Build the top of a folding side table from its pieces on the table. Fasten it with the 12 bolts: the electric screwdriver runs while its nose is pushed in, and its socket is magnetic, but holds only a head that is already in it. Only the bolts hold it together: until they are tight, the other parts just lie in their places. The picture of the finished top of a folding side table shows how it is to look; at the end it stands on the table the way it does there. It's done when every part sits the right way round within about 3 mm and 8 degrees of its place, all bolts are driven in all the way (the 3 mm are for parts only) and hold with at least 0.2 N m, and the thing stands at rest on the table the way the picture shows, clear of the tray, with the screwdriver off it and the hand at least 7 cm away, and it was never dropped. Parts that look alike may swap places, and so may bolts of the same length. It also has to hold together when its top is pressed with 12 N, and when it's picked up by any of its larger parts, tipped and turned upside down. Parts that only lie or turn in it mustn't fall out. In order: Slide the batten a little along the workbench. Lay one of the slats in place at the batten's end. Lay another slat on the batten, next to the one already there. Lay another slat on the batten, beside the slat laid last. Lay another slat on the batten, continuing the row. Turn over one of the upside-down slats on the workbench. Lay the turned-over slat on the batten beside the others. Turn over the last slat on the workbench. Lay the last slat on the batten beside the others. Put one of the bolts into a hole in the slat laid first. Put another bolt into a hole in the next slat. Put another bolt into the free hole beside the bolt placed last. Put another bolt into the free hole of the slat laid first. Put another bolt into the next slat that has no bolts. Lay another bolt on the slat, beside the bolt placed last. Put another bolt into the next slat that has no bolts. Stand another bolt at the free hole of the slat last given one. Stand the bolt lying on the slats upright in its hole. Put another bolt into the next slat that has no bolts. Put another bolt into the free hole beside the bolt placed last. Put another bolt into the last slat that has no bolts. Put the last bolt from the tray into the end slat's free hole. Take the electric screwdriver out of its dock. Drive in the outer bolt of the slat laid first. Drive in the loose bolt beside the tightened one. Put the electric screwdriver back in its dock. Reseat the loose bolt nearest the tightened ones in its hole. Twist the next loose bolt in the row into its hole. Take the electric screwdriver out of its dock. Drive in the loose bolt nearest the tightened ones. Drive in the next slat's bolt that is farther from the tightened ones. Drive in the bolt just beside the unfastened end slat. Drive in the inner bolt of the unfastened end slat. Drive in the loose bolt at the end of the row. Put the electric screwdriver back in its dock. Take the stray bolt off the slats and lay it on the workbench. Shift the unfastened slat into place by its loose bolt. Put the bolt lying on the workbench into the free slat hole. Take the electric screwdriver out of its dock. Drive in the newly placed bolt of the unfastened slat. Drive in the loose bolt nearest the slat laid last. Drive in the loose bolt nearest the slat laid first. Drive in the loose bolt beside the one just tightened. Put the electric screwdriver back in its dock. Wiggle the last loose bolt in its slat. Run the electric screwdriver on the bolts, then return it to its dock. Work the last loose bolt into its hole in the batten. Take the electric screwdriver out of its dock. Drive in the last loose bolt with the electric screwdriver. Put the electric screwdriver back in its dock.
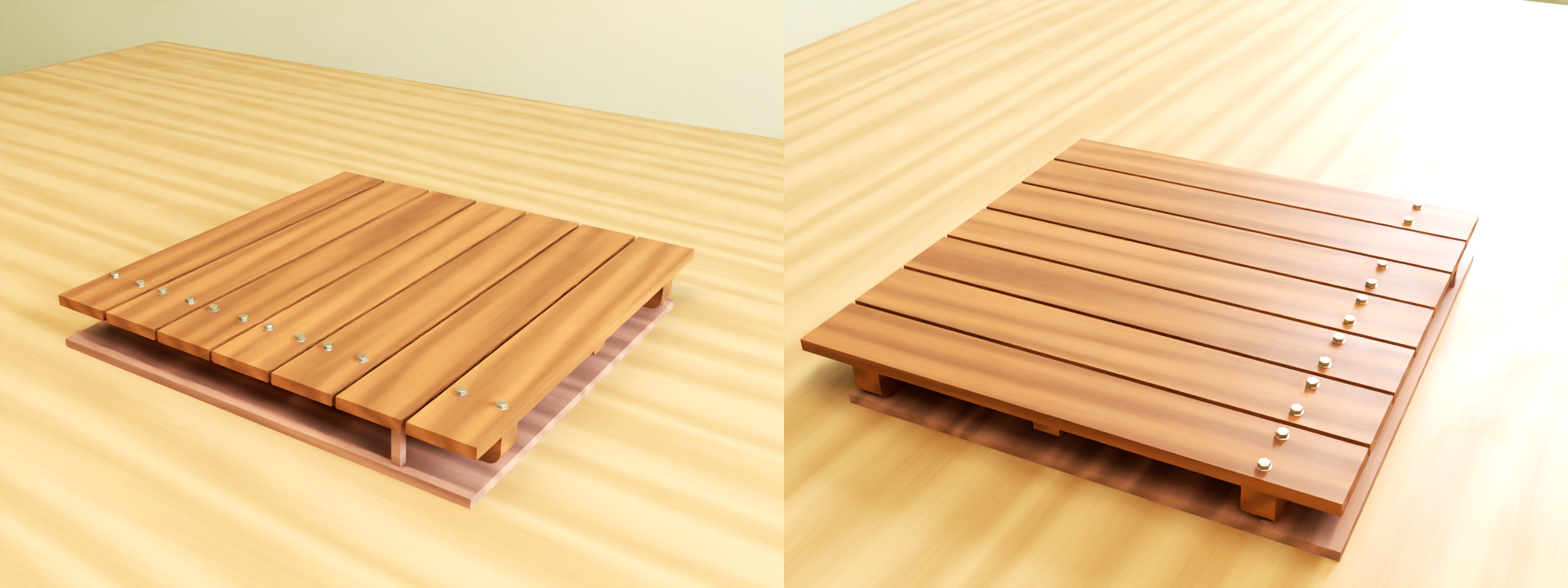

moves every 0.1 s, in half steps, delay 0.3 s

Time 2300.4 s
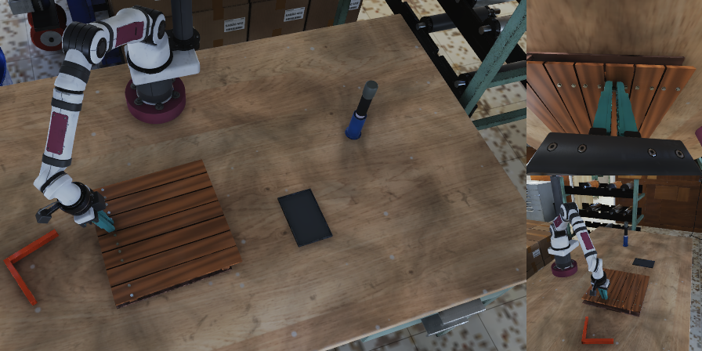C558 R435789388528595511470498595006

hold
R500504500500500498514
R500502500500500498504
hold
hold
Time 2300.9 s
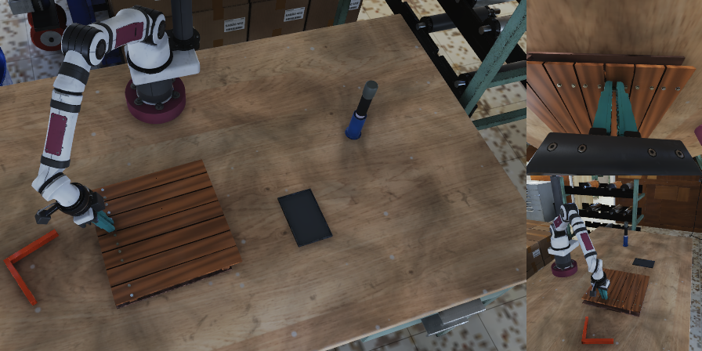C558 R435789388529595511470498595006

hold
hold
hold
hold
hold
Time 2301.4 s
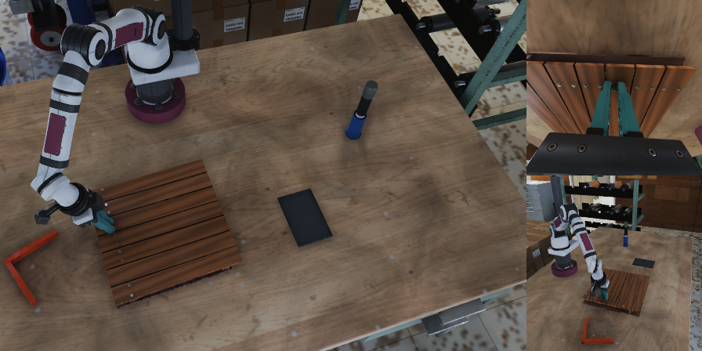C558 R435789388529595511470498595010

hold
R498502502500500502500
R500500502499500506500
R500500500496500513500
R500500500493500519500
